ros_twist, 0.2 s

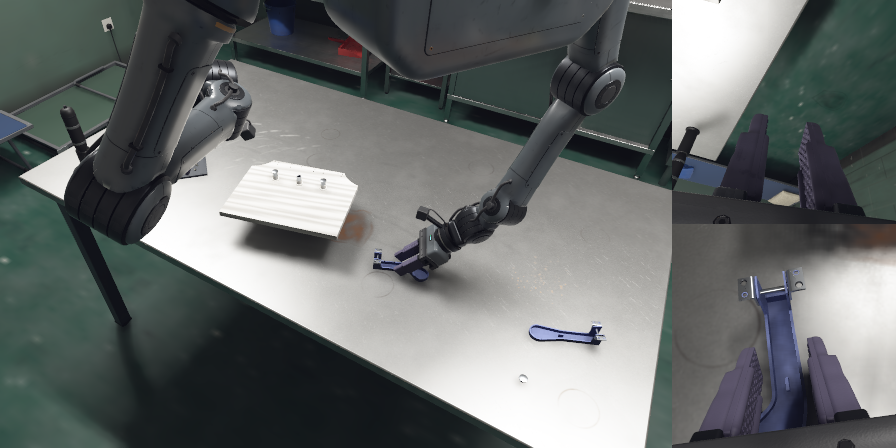R 179 -108 21, 40 58 -71, 83 -56 1, 37. L 386 305 318, 27 33 -91, -76 65 0, 27. Base. Camera -474 406 900, 65 -33 -68, -45 -89 1

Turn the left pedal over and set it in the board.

right_twist: {linear: {x: 0.002, y: -0.001, z: -0.004}, angular: {x: 0.00, y: 0.00, z: 0.00}}
right_gripper: {position: 0.037}
left_twist: {linear: {x: 0.000, y: 0.000, z: 0.000}, angular: {x: 0.00, y: 0.00, z: 0.00}}
left_gripper: {position: 0.027}
cmd_vel: {linear: {x: 0.000, y: 0.000}, angular: {z: 0.00}}
